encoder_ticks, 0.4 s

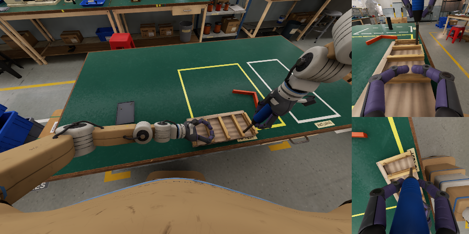R joints 114 51 -105 124 -84 12 -8, 335 -319 142, 2 0 -100, -98 17 -2, 24, tips 0 -20 146, 0 21 146. L joints 48 11 -91 88 -3 -6 136, 336 -169 51, 17 -95 -28, -98 -18 0, 3, tips 0 10 130, 0 -10 131. Torso joints 437. Base. Head 0 57. Camera 96 -2 532, 54 0 -84, 0 -100 0
3349,2631,858,3458,1087,2181,1952,24,0,-20,146,0,21,146,2590,2176,1015,3052,2009,1985,3601,3,0,10,130,0,-10,131,437,0,0,2048,2048,2697

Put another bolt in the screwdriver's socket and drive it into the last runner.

3342,2633,855,3458,1092,2174,1951,9,0,7,132,0,-18,124,2591,2176,1015,3052,2008,1985,3601,3,0,10,130,0,-10,131,437,0,0,2048,2048,2697
